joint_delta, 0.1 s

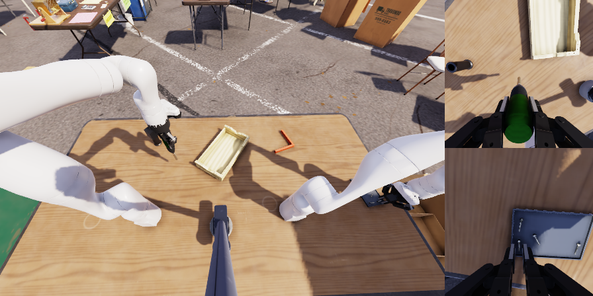R joints -70 41 25 105 -26 40 33, 87 -785 809, 0 0 -100, 98 22 0, 12. L joints -31 -2 -55 116 -2 65 18, 301 213 1027, 1 1 -100, -65 -76 -1, 32. Camera -90 -2 1573, 54 -2 -84, -3 -100 0

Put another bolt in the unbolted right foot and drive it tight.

R500501499500499499501500 L500500500499500502501468
